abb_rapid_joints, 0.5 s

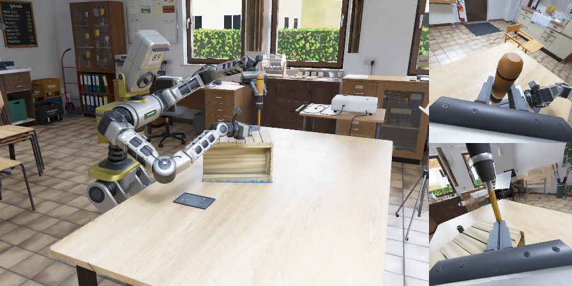R joints 58 16 -54 93 -140 32 17, 581 93 255, 63 77 -12, 78 -63 0, 2. L joints 123 38 -105 72 -38 51 -33, 592 94 415, 44 -74 -51, -86 -51 0, 30. Torso joints 321. Base. Camera 846 -1460 662, -27 92 -29, 96 28 0
T_ROB_R: MoveAbsJ [58.2,16.3,-54.1,93.4,-140.0,32.1,16.6], vmax, fine, tool0;
T_ROB_R: g_MoveTo 1.7;
T_ROB_L: MoveAbsJ [123.4,37.6,-104.9,72.2,-38.2,50.6,-33.0], vmax, fine, tool0;
T_ROB_L: g_MoveTo 30.1;
Set_torso [320.8];
Set_base [0.0,0.0,0.0];

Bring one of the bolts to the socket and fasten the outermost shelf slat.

T_ROB_R: MoveAbsJ [58.3,16.4,-54.1,93.5,-139.9,32.1,16.6], vmax, fine, tool0;
T_ROB_R: g_MoveTo 15.7;
T_ROB_L: MoveAbsJ [123.2,37.5,-104.8,72.1,-38.1,50.7,-33.0], vmax, fine, tool0;
T_ROB_L: g_MoveTo 0.4;
Set_base [-0.1,0.1,0.0];
